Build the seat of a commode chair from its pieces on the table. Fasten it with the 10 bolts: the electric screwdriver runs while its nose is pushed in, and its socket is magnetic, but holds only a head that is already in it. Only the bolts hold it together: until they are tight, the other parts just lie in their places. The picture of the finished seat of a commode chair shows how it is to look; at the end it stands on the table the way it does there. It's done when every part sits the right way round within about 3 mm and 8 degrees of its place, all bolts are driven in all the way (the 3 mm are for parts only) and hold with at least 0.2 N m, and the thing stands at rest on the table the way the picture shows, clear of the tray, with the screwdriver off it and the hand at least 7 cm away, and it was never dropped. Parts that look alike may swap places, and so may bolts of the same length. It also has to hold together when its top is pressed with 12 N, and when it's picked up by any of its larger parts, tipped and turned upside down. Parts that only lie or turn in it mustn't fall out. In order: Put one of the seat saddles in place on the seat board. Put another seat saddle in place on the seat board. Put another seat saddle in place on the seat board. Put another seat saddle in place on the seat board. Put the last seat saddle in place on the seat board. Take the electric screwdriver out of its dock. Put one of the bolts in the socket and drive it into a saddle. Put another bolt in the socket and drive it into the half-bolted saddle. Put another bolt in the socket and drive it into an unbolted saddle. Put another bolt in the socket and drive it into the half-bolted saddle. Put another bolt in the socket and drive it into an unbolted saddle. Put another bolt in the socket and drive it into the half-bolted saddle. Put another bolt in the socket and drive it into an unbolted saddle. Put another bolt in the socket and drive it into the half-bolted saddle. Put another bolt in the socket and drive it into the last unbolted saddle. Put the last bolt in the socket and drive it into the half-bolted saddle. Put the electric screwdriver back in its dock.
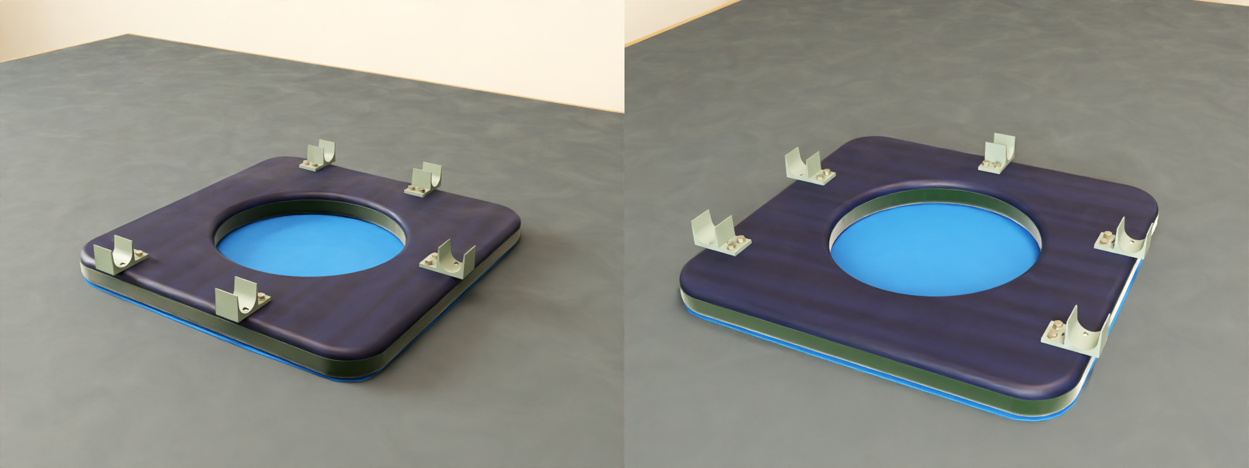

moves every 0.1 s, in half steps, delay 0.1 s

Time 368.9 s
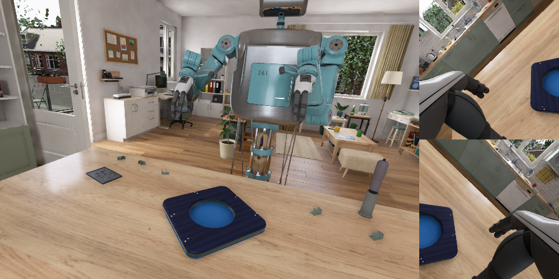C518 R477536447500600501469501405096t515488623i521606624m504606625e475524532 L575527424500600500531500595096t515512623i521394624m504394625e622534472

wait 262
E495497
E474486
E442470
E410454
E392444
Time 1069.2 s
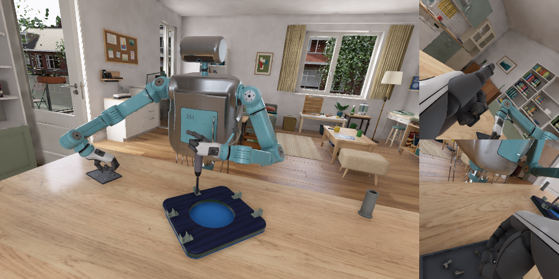C518 R387618472500597526599497511000t518536606i519558608m506543574e375560521 L482562443422493562561505579000t566405579i522467566m505470562e582587483

hold
hold
hold
hold
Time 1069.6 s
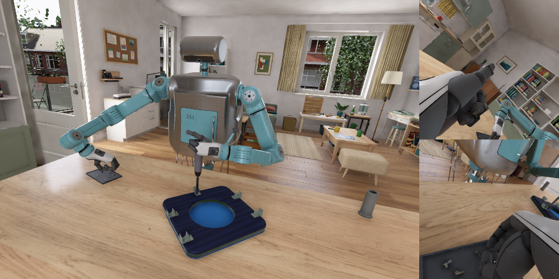C518 R387618472500597526599497511000t518536606i519558608m506543574e375560521 L482562443422493562561505579000t566405579i522467566m505470562e582587483

hold
hold
hold
hold
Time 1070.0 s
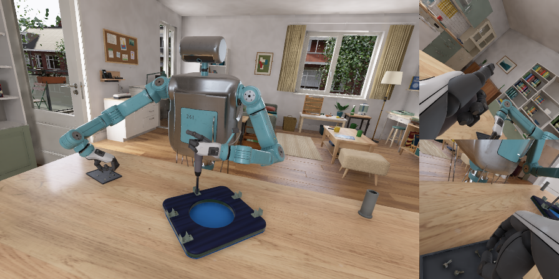C518 R387618472500597526599497511000t518536606i519558608m506543574e375560521 L482562443422493562561505579000t566405579i522467566m505470562e582587483

hold
hold
R501506502 L500508500
R500512504500502500500 L500506500
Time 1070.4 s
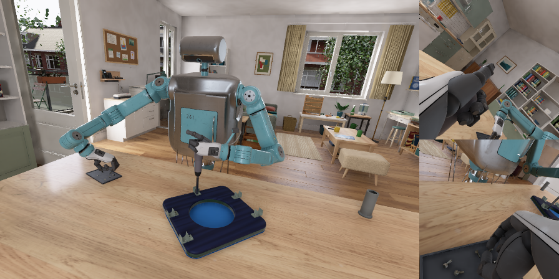C518 R387618473500597526599497511000t518536606i519558608m506543574e375560521 L482562443422493562561505579000t566405580i522467566m505470562e582587483

R499516507 L500496500
R499518507500502500500 L502486499
R501520506 L502474499
R500516504 L502458499
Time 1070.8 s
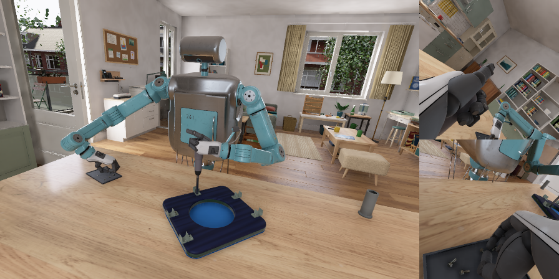C518 R387622474500596526599497510000t518536606i519558608m506543574e376561522 L483559443422492562562504579000t566405580i522467566m504470562e583586482

R499510503 L500460500
R500508500 L500470500
L498484501
L498494501
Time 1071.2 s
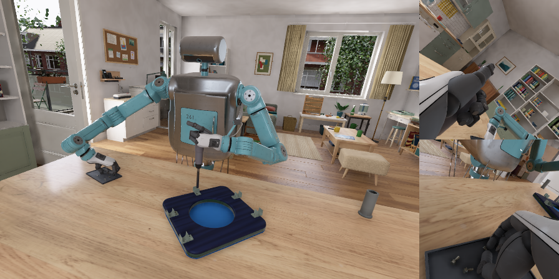C518 R387623474500597526599497510000t518536606i519558608m506543574e376562522 L483552443422491562562504579000t566405580i522467566m504470562e584584479

hold
hold
hold
hold
Rt499500501
hold
hold
Rt499499501
hold
hold
hold
hold
Rt498499502
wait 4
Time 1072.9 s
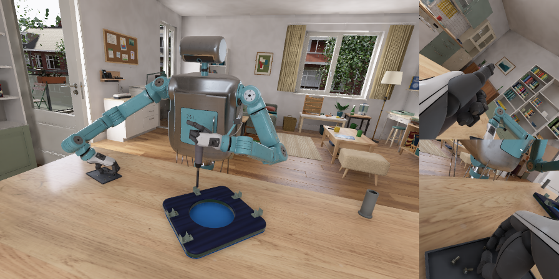C518 R387623474500597526599497510000t518536607i519558608m506543574e376562522 L483553443422491562561504579000t566405580i522467566m504470562e584585479

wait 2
Rt499500501i500499500
Rt499503500i500495500
Rt500504500
Rt500503500i501495500
R502504499t500503501
hold
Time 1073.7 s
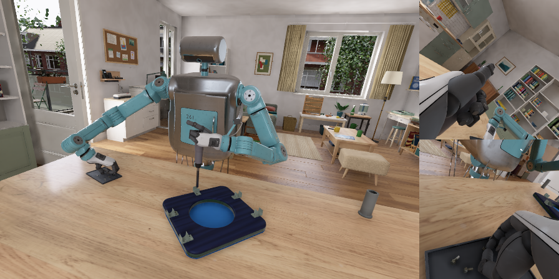C518 R387623474500597526599497510000t518540606i519553608m506543574e376562522 L483553443422491562561504579000t566405580i522467566m504470562e584585479

Rt500499499i500498498m500500499
Rt500501498i500496497m500500497
hold
R500500500t500503499m500500497
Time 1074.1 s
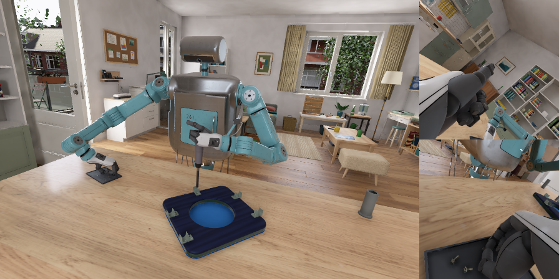C518 R387623474500597526599497510000t518539605i519552607m506543572e376562522 L483553443422491562561504579000t566405580i522467566m504470562e584585479

R500498500m500500497
Rm500500497
Rm500500497
Rm500500497
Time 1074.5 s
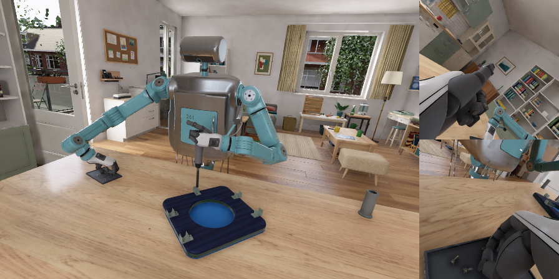C518 R387623474500597526599497510000t518539606i519552608m507543568e376562522 L482553443422491562561504579000t566405580i522467566m504470562e584585479

Rm500500497
Rm500500497
Rm500501498
hold
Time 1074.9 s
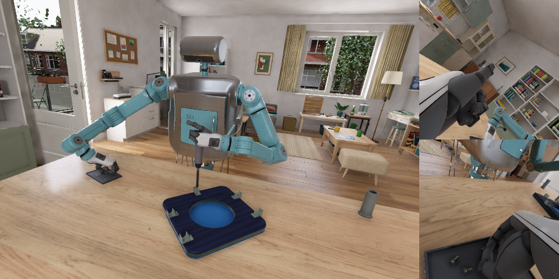C518 R387623474500597526599497510000t518539606i519552608m507544565e376562522 L482553443422491562561504579000t566405580i522467566m504470562e584585479

Rm500501499
R500498500t500502499i501497499
R500492500
R500486500m500500501
R498482501i500498499
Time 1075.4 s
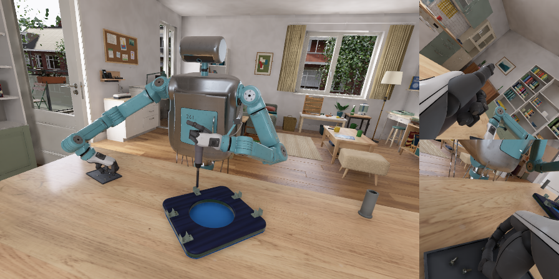C518 R387622474500597526599497510000t518539606i520552608m507545564e376561522 L482553443422491562561504579000t566405580i522467566m504470562e584585479

R498480501t500502499m500499502
R498482501
R500488500
Rm500500501
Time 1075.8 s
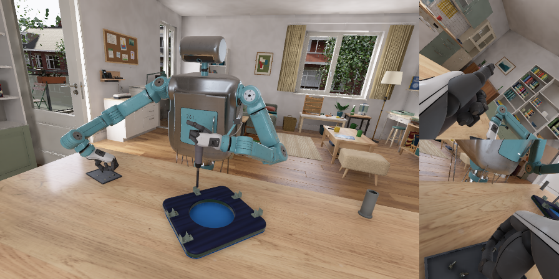C518 R387618474500597526599497510000t518539606i519552608m507544566e375560523 L482553443422491562561504579000t566405580i522467566m504470562e584585479

R500498500
hold
R500500500
Rm500500501
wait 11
Ri500499499
hold
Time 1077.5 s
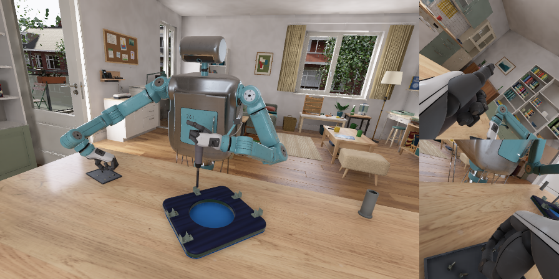C518 R387618474500597526599497510000t518539606i519552608m507544567e375560523 L482553443422491562561504579000t566405580i522467566m504470562e584585479

hold
hold
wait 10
R500498500 L500496500
R500490500 L499486498
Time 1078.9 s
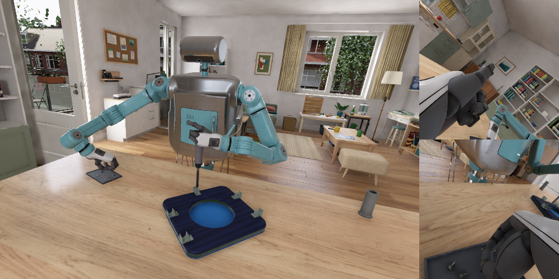C518 R387618474500596526599497510000t518539606i519552608m507544567e374560523 L482552443422491562561504579000t566405580i522467566m504470562e584584479

R500480500500502500500 L499472498
R504468498500504500500 L497450497500504500500
R505458498500506500500 L493430499500506500500
R511456491500514500500 L486416498499506498500
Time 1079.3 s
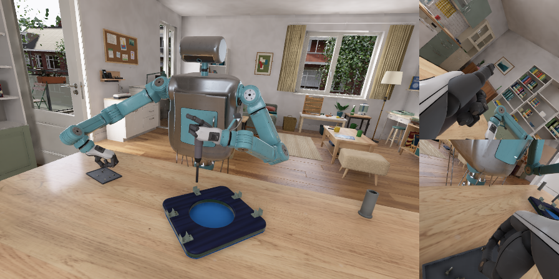C518 R388610473501597526600497506000t518539606i519552608m507544567e373558524 L481540442424491564564504577000t566405580i522467566m504470562e584581472

R519462487502522499500 L475416498499506498500
R527470482502530499500 L455432496500506500500
R531476476500536500500 L434454494500504500500
R533480475499538498500i500498499 L414478494500504500500
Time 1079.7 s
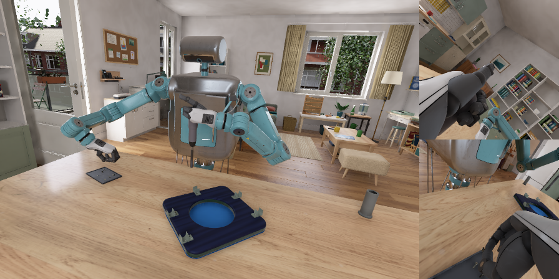C518 R393605470506596526599498487000t518539606i519552608m507544567e372557526 L473529442426490567567504574000t566405580i522467566m504470561e576576459

R533480475499538498500 L403494492500504500500
R533480477500538500500 L397498490
R534478474500538500500 L399494490499502498500
R534478474499538498500 L413480490499504498500
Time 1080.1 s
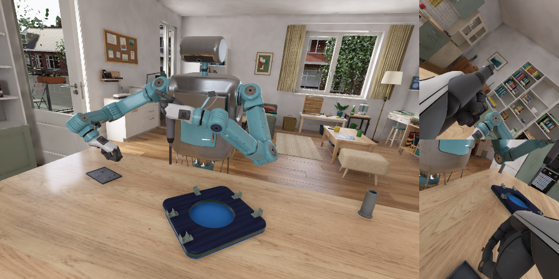C518 R400600464513596524592498460000t518539606i519552608m507544567e371557530 L452527440428490569569503572000t566405580i522467566m504470561e557574451

R533478475499538498500e492492517 L429462492499504498500
R533478475499538498500 L450438491500504500500
R534478474503536497500 L468422492500504500500
R534480474507534495500 L482416495500504500500
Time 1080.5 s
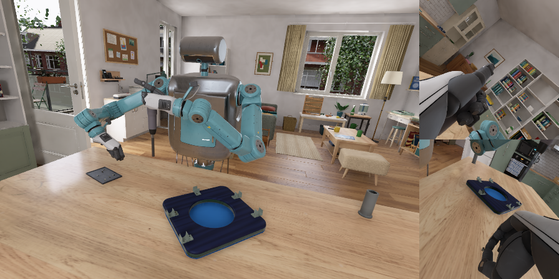C518 R407596459520596520578497437000t518539606i519552608m507544567e370556532 L441515438432489572572503569000t566405580i522467566m504470561e544566444

R534484472508534492500 L490424498499504498500e488440464
R534486472510534489500 L496444500e502448469
R534486472511532486500 L497466499e506464480
R534486472511532484500 L499486498500500500500
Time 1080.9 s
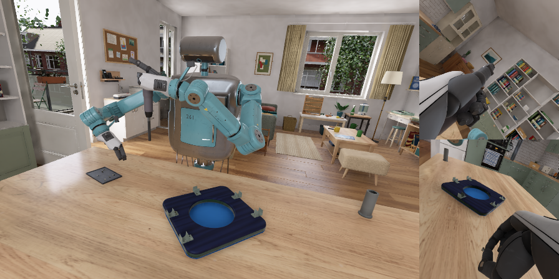C518 R416592452533592521557498418000t518539606i519552608m507544567e371558530 L439503438433489573574503568000t566405580i522467566m504470561e543556438

R533488475510532483500
R533488477510532483500
R534486474508530483500
R534486474507530482500
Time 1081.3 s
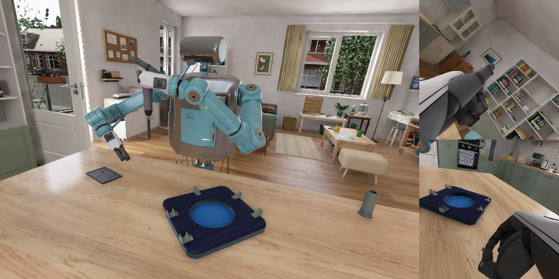C518 R424589446549585518537498407000t518539606i519552608m507544567e373560529 L439503438433489574574503567000t566405580i522467566m504470561e543556438

R533488477506530480500
R530490478507526477500
R526492480506520473500
R523494479506514469500 L500498500
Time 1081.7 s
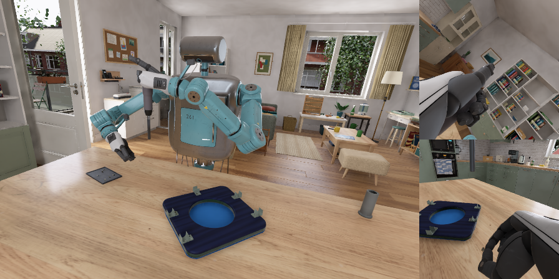C518 R430587442564576513522498402000t518539606i519552608m507544567e375563529 L439503438433489574574503567000t566405580i522467566m504470561e543556438

R522496480507510466500
R521500482508506464500
R521502484507506462500
R521502484505506463500
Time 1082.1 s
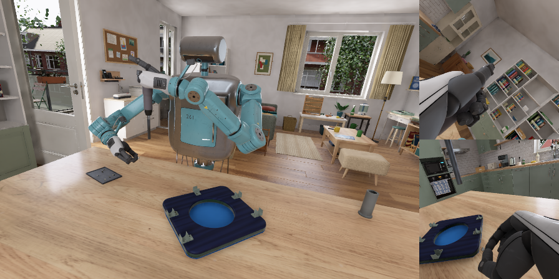C518 R435586438582556512516499401000t518539606i519552608m507544567e380569527 L439503438433489574574503567000t566405580i522467566m504470561e543556438

R521502484505504463500
R521502484505504463500
R523502483505506463500
R522502481504506463500
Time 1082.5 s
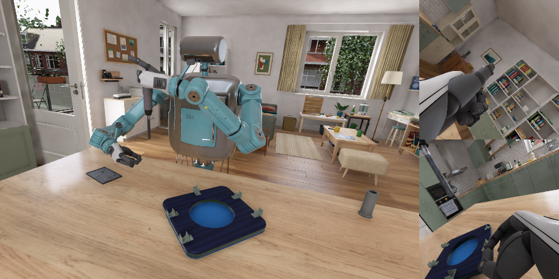C518 R441585434595528511511500401000t518539606i519552608m507544567e387576525 L439503438433489574574503567000t566405580i522467566m504470561e543556438

R521502482504504463500
R523502483504504463500
R525502482505506463500
R525500482505506463500
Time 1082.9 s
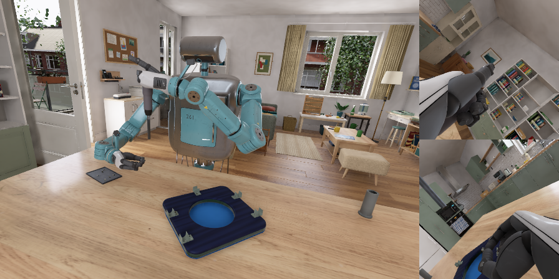C518 R446584430600501508508500400000t518539606i519552608m507544567e397583523 L439503438433489574574503567000t566405580i522467566m504470561e543556438

R525500482504506463500
R524502485503506466500
R521500489501504471500
R514500492500502480500
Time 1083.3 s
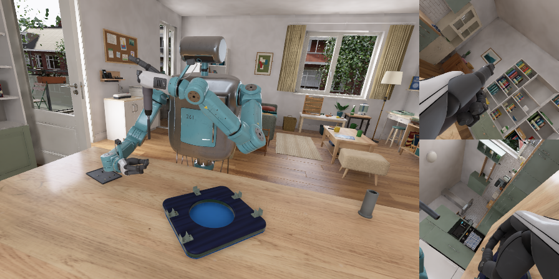C518 R450583427597478505505500400000t518539606i519552608m507544567e407588520 L439503438433489574574503567000t566405580i522467566m504470561e543556438

R508500494501502488500
hold
R500500500501500497500
R500500500
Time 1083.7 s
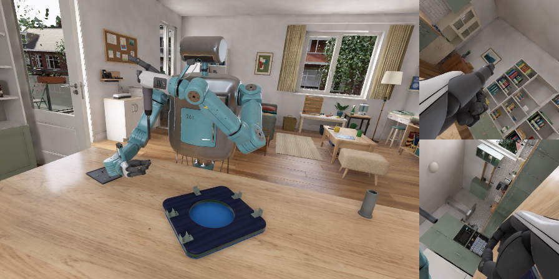C518 R451583426596474504504501400000t518539606i519552608m507544567e410589520 L439503438433489574574503567000t566405580i522467566m504470561e543556438

hold
hold
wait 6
Ri500499500
hold
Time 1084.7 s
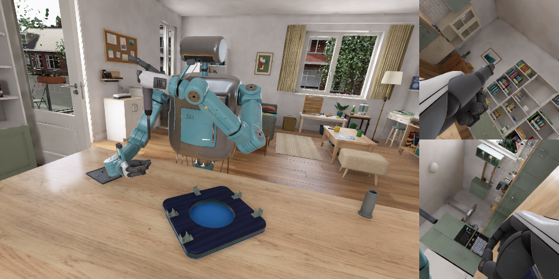C518 R451583426596474504504501400000t518539606i519552608m507544567e410589520 L439503438433489574574503567000t566405580i522467566m504470561e543556438

hold
Ri500498499
Rt500502499
hold
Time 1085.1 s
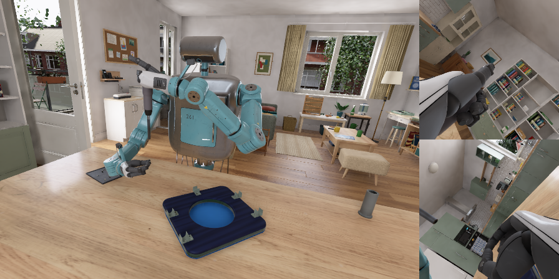C518 R451583426596474504504501400000t518539606i519552608m507544567e410589520 L439503438433489574574503567000t566405580i522467566m504470561e543556438

hold
hold
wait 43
L501506502499504498500
L502518504499508498500
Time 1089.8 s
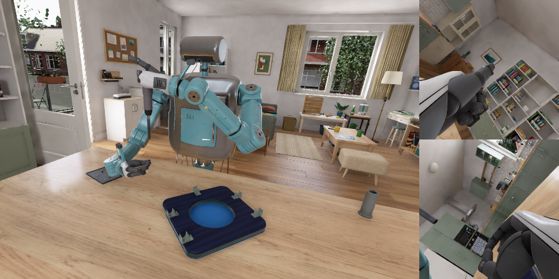C518 R451583426596474504504501400000t518539606i519552608m507544567e410589520 L439503438434489574574503567000t566405580i522467566m504470561e542556438

L504540505497514499500
L507560506497520499500
L507568506497522499500
L505564507496520500500
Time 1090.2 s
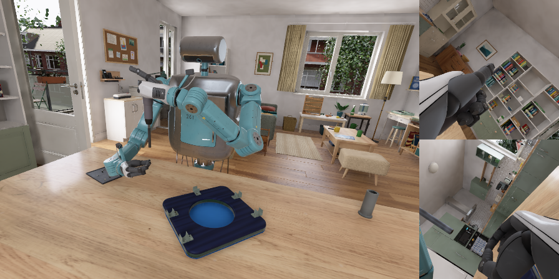C518 R451583426596474504504501400000t518539606i519552608m507544567e410589520 L441516440445490583583503555000t566405580i522467566m504470561e541562442

L503546503497512499500
L503528501
L500514500497502499500
hold
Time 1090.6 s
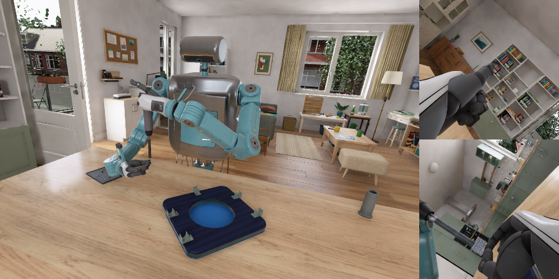C518 R451583426596474504504501400000t518539606i519552608m507544567e410589520 L442522440448491585585504552000t566405580i522467566m504470561e540566444

hold
hold
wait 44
L501500502
L501506502
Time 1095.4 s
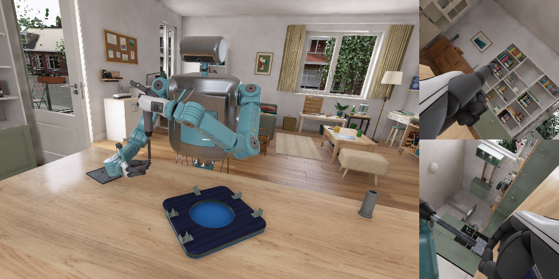C518 R451583426596474504504501400000t518539606i519552608m507544567e410589520 L441522440448491585585504552000t566405580i522467566m504470561e540566444

L501510502
L501510502
L501508502
L501506502
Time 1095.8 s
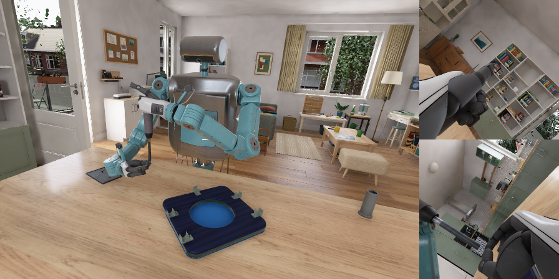C518 R451583426596474504504501400000t518539606i519552608m507544567e410589520 L442524440448491585585504552000t566405580i522467566m504470561e541567445

L500504500
hold
L498500501
hold
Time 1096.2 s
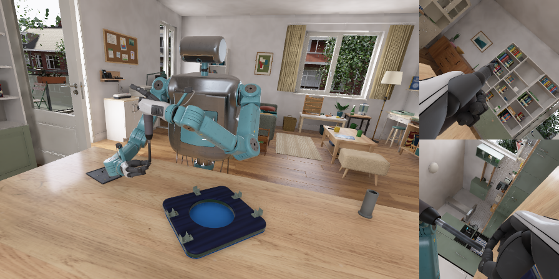C518 R451583426596474504504501400000t518539606i519552608m507544567e410589520 L441525440449491585585504552000t566405580i522467566m504470561e541567445

L498502501500498500500
L497500499500492500500
L497500497499488498500
L498500496499486498500
